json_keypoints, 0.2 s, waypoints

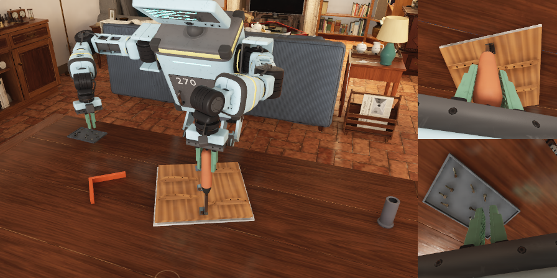R 334 -425 45, 4 4 -100, -77 63 0, 9. L 674 254 202, 0 -1 -100, 0 -100 1, 32. Base. Camera 1484 552 784, -82 -29 -50, -34 94 1
{"right": {"points": [329.7, -429.8, 165.1, 345.4, -434.0, 45.3, 322.7, -415.6, 45.2]}, "left": {"points": [674.1, 255.1, 321.6, 674.2, 228.4, 201.8, 674.2, 280.1, 201.5]}, "base": [0.0, 0.0, 0.000]}

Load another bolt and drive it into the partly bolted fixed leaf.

{"right": {"points": [328.8, -430.1, 159.1, 344.6, -434.5, 39.3, 321.6, -415.8, 39.2]}, "left": {"points": [673.1, 254.8, 317.6, 673.2, 243.7, 197.7, 673.2, 264.1, 197.6]}, "base": [0.0, 0.1, 0.000]}
